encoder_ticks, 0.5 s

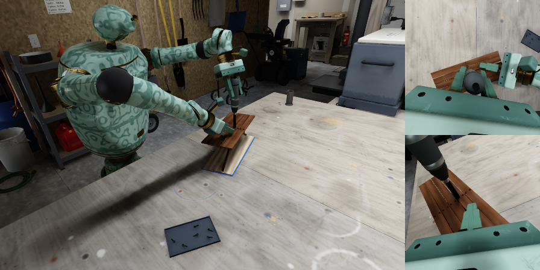R joints 119 26 -131 103 23 -18 -84, 596 -15 146, 52 62 -59, 77 -64 1, 0. L joints 107 22 -77 85 114 -100 54, 606 44 283, 32 -25 -91, -64 -77 -1, 31. Torso joints 247. Base. Camera 782 -847 601, -30 82 -48, 95 31 -6
3397,2340,563,3225,2313,1844,1093,0,3265,2300,1168,3016,3348,911,2667,31,247,0,0,2048

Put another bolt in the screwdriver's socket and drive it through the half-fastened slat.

3398,2340,562,3224,2313,1845,1092,0,3259,2300,1168,3013,3346,915,2662,0,246,0,0,2048
